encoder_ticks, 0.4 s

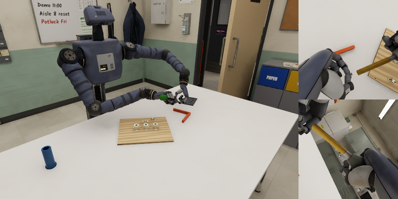R joints 35 -3 -70 87 -46 -53 47, 566 182 137, 82 4 -58, 46 57 68, 0, tips 36 65 102, 20 35 73, 6 33 73, -9 29 69, -21 28 68. L joints 55 74 -72 98 104 -49 37, 485 301 95, -30 -65 -69, -89 -6 45, 0, tips 18 -40 105, 19 -54 107, 7 -44 66, -10 -41 60, -21 -40 54. Torso joints 666. Camera 1186 -616 624, -66 63 -41, 69 73 0
2447,2011,1255,3034,1529,1449,2583,0,36,65,102,20,35,73,6,33,73,-9,29,69,-21,28,68,2677,2889,1226,3162,3226,1489,2473,0,18,-40,105,19,-54,107,7,-44,66,-10,-41,60,-21,-40,54,666

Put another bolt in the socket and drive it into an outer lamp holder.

2467,2036,1230,3012,1549,1478,2674,0,34,70,99,22,46,55,5,41,54,-10,42,47,-23,40,44,2678,2890,1227,3163,3226,1489,2473,0,18,-42,104,19,-53,107,7,-44,66,-10,-41,60,-21,-40,55,666
